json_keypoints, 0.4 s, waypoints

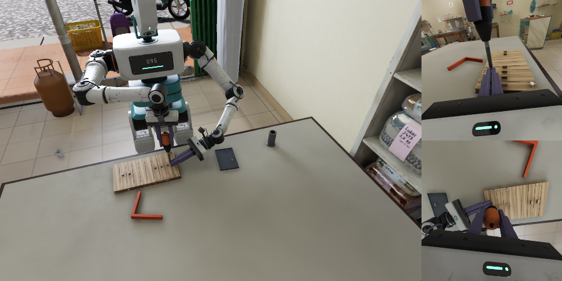R 477 -5 954, 0 1 -100, -24 -97 0, 37. L 473 7 820, 23 -94 -24, -97 -24 0, 2. Base. Camera 1398 -36 1761, -73 18 -66, 26 97 -2
{"right": {"points": [476.8, -5.5, 1073.6, 483.6, 23.0, 953.7, 469.6, -32.7, 953.4]}, "left": {"points": [445.4, 120.3, 848.8, 462.3, 4.6, 820.0, 483.3, 9.7, 819.9]}, "base": [0.0, 0.0, 0.000]}

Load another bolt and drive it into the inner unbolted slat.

{"right": {"points": [476.6, -5.4, 1075.3, 482.2, 18.1, 955.3, 470.6, -28.0, 955.2]}, "left": {"points": [445.1, 120.6, 848.1, 454.8, 3.0, 819.3, 490.4, 11.7, 819.2]}}
